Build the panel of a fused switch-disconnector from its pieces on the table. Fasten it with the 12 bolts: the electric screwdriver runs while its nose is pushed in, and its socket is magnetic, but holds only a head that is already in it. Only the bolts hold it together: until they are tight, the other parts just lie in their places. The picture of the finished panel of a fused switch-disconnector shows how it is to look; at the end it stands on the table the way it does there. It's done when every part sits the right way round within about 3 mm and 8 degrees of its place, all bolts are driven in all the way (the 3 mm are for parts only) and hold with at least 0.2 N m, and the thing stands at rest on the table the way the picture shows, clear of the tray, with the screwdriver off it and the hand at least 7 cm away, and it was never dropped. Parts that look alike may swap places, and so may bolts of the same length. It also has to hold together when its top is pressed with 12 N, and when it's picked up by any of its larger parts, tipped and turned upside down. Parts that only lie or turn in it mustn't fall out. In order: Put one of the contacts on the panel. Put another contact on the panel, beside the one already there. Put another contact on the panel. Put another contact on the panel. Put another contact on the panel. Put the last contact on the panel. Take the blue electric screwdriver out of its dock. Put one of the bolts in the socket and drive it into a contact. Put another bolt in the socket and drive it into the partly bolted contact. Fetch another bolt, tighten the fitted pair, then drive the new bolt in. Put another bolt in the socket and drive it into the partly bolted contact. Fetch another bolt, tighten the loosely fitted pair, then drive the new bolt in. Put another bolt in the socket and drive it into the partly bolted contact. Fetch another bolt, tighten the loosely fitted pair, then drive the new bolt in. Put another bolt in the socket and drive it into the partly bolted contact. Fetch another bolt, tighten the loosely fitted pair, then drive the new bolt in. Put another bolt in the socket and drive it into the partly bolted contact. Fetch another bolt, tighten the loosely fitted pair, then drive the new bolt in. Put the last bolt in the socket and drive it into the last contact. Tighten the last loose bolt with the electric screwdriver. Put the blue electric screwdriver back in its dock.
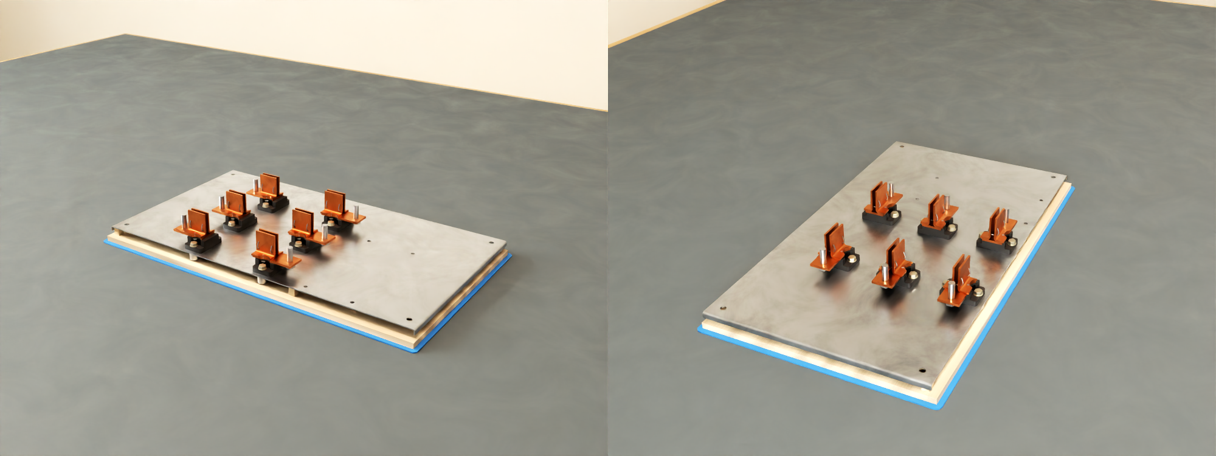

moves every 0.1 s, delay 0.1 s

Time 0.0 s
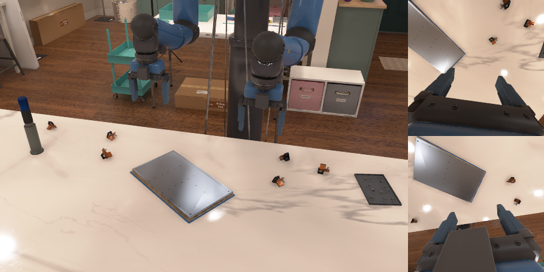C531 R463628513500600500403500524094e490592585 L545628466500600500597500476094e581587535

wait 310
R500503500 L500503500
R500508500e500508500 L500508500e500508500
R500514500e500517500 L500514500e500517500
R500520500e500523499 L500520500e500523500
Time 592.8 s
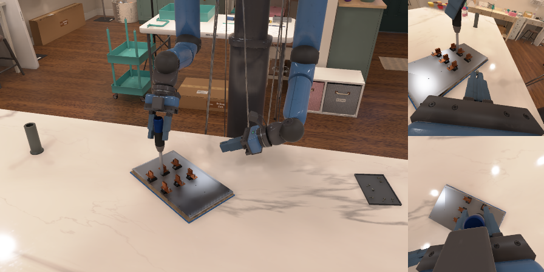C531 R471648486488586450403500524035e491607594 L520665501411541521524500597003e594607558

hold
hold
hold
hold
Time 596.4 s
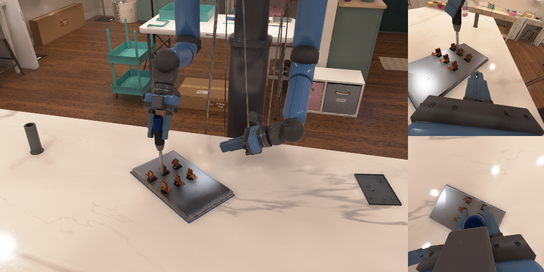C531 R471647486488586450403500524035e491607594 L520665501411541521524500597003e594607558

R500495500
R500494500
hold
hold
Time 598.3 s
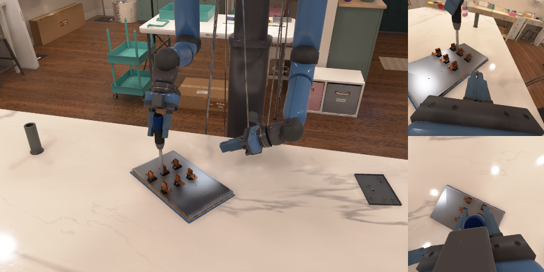C531 R471645486488586451403500524035e491607593 L520665501411541521524500597003e594607558

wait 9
R500497500
R500490500
R501483502
R505481505
R509485508
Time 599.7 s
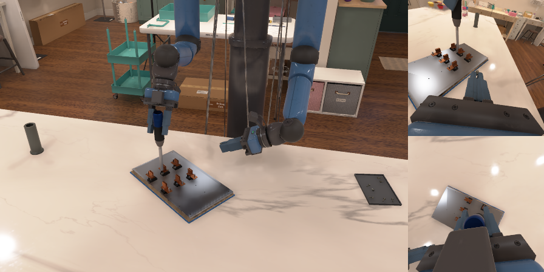C531 R471642486488586450403500524035e491607593 L520665501411541521524500597003e594607558

R511496510
R510507509
R505513505
R501513502
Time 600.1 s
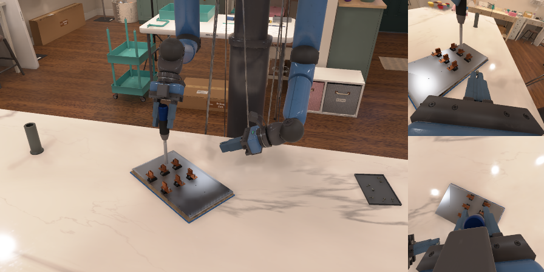C531 R475640490488586450403500524035e491606597 L520665501411541521524500597003e594607558

R500507500
hold
R500499500
hold
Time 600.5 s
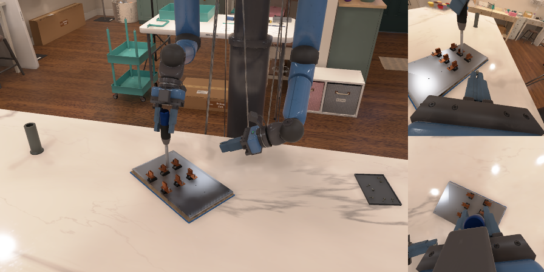C531 R475644490488586451403500524035e491606598 L520665501411541521524500597003e594607558

hold
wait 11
R501500500
R501502500
R500502500
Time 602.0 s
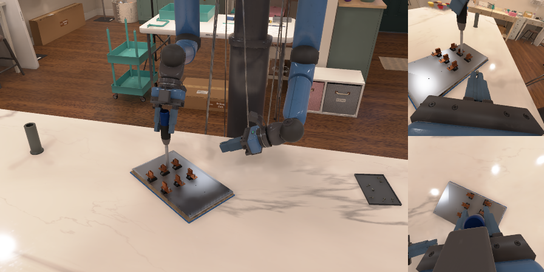C531 R475644490488586451403500524035e491606598 L520665501411541521524500597003e594607558

R499502500
R500502501
R500501501
R500501501
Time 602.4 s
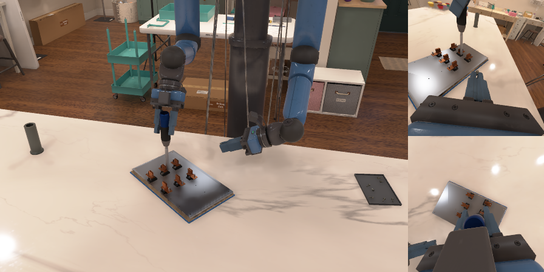C531 R475645490488586451403500524035e491606598 L520665501411541521524500597003e594607558

R501500500
hold
hold
hold
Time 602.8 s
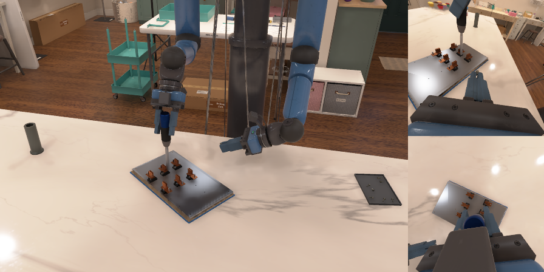C531 R475646490488586451403500524035e491606598 L520665501411541521524500597003e594607558

R499500501
hold
hold
hold
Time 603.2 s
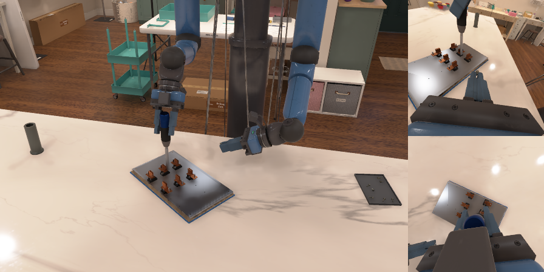C531 R475646490488586450403500524035e491606598 L520665501411541521524500597003e594607558

R500500500
R500500499
R501500499
hold
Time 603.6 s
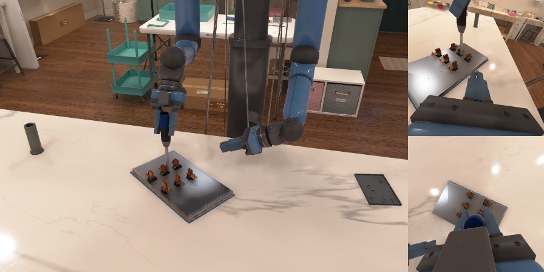C531 R475646490488586451403500524035e491606598 L520665501411541521524500597003e594607558

R501500501
hold
R500500501
R500501500
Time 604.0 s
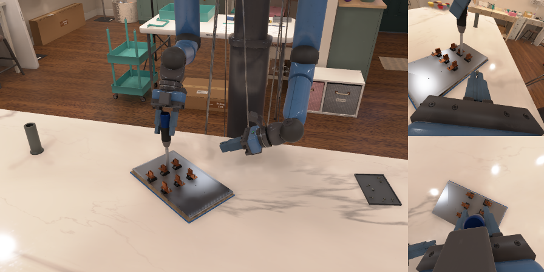C531 R475646490487586450403499524035e491606598 L520665501411541521524500597003e594607558

hold
R500500500
hold
hold
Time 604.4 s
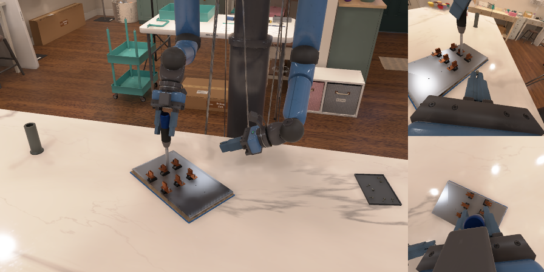C531 R475646490488586451403500524035e491606598 L520665501411541521524500597003e594607558

hold
hold
hold
hold
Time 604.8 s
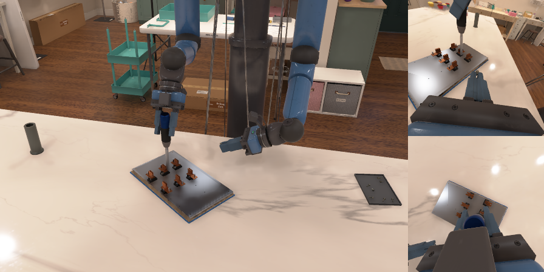C531 R475646490488586451403500524035e491606598 L520665501411541521524500597003e594607558

hold
hold
hold
hold
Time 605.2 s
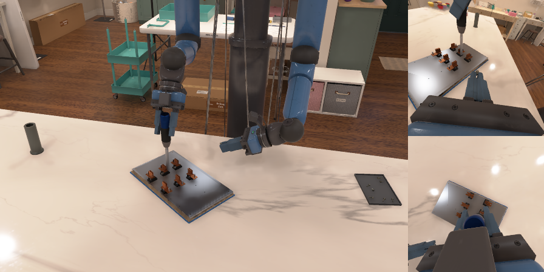C531 R475646490488586450403500524035e491606598 L520665501411541521524500597003e594607558

hold
hold
hold
hold
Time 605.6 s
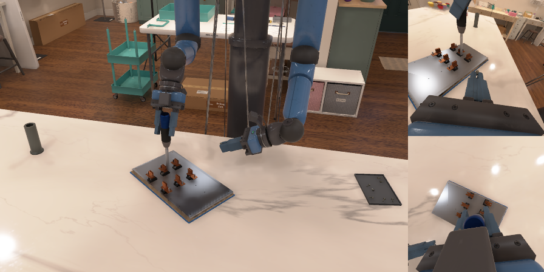C531 R475646490488586450403500524035e491606598 L520665501411541521524500597003e594607558

hold
hold
hold
R500502500
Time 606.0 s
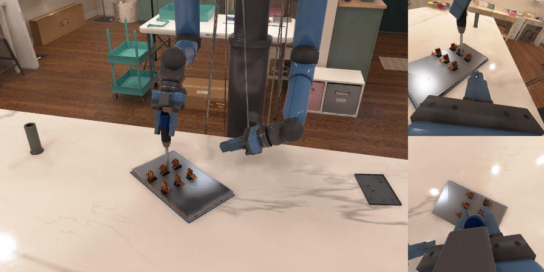C531 R475646490488586450403500524035e491606598 L520665501411541521524500597003e594607558

R500504501
R500505501
R500506501
R500507501
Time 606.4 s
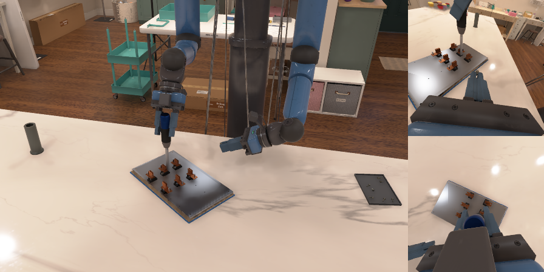C531 R475647490487586450403500524035e491606598 L520665501411541521524500597003e594607558

R500507501
hold
R499507500
hold
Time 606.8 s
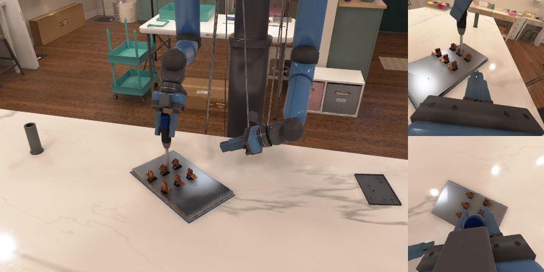C531 R475647490487586450403499524035e491606599 L520665501411541521524500597003e594607558

hold
hold
hold
R500506501
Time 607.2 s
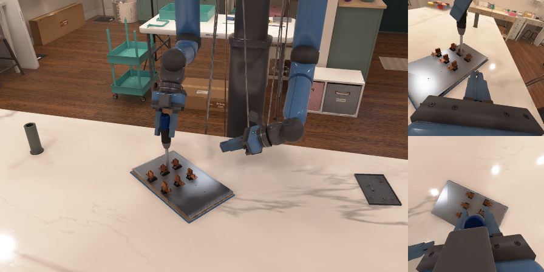C531 R475647490488586450403500524035e491606598 L520665501411541521524500597003e594607558

hold
hold
hold
hold
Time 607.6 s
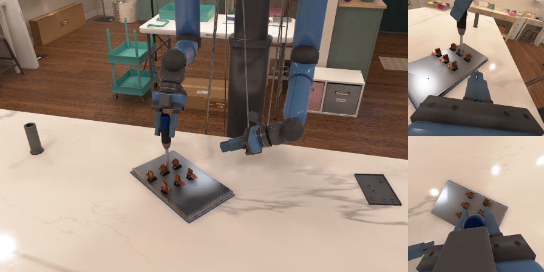C531 R475647490487586450403500524035e491606599 L520665501411541521524500597003e594607558

hold
hold
hold
hold
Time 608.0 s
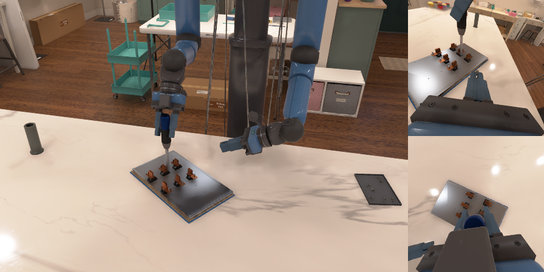C531 R475648490487586450403500524035e491606599 L520665501411541521524500597003e594607558

hold
hold
hold
hold
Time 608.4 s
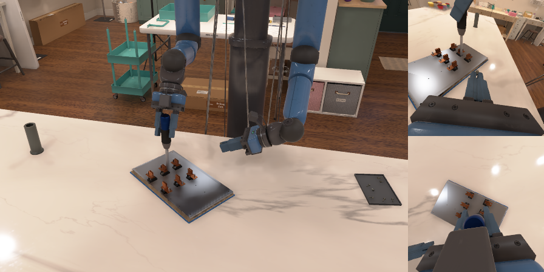C531 R475648490487586450403500524035e491606599 L520665501411541521524500597003e594607558

hold
hold
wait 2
R500504500
R500502500
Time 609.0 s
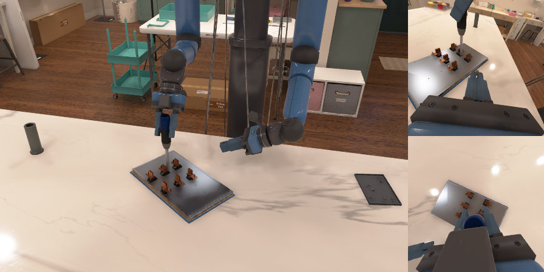C531 R475648490488586450403500524035e491606599 L520665501411541521524500597003e594607558

R500501500
R500500500
R500499499
hold
